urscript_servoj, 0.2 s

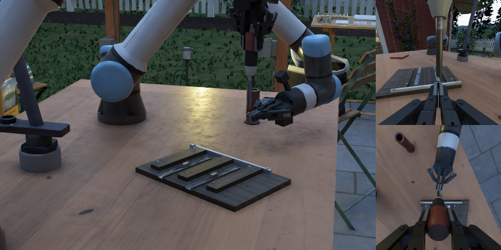R joints 46 37 48 86 90 -14, 483 217 1057, 1 2 -100, 87 -50 0, 31. L joints -13 40 93 51 53 5, 497 232 859, -64 -76 -12, -76 65 0, 2. Camera 687 -1263 1324, -23 92 -31, 97 24 0
servoj([0.8074, 0.6493, 0.8357, 1.5053, 1.5676, -0.2436]) # right
rq_move(162) # right
servoj([-0.2225, 0.6949, 1.6161, 0.8880, 0.9245, 0.0913]) # left
rq_move(250) # left

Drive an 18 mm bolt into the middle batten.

servoj([0.8059, 0.6419, 0.8609, 1.5236, 1.5675, -0.2451]) # right
rq_move(225) # right
rq_move(254) # left
